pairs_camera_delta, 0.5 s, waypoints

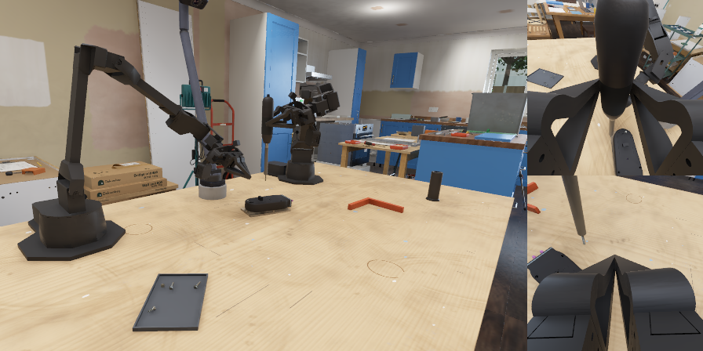R -48 3 878, 69 68 -24, -39 8 -92, 0. L 13 -145 848, -91 36 -19, -31 -32 90, 32. Camera 337, 4 -97 -23

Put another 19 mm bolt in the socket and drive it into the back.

R: position x=+27 y=+46 z=+52 rotation rx=+4.4 ry=+0.6 rz=+26.7 grip=+1 | L: position x=+46 y=+40 z=+47 rotation rx=+4.4 ry=-9.8 rz=-5.4 grip=-10
